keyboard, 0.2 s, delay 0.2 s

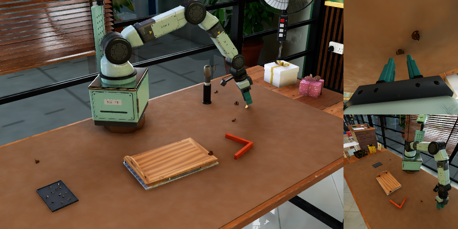R 363 831 1806, 34 94 5, -13 0 99, 34. Camera 875, -1 45 89, 100 2 0

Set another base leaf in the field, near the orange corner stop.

> a3 f5 q1
